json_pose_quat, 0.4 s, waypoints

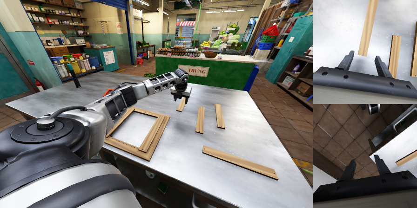R 389 -271 931, 0 0 -100, 7 100 0, 54. L 624 386 852, 40 14 -91, 34 -94 0, 60. Base. Head 47 33. Camera 101 65 1214, 57 61 -55, 73 -69 0
{"right": {"position": [0.389, -0.271, 0.931], "rotation": [0.002, 0.033, 0.999, -0.001], "gripper": 0.054}, "left": {"position": [0.624, 0.386, 0.852], "rotation": [0.036, -0.961, -0.170, -0.213], "gripper": 0.060}, "base": [0.000, 0.000, 0.000], "head": [0.815, 0.581]}

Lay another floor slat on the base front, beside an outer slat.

{"left": {"position": [0.653, 0.401, 0.786]}}
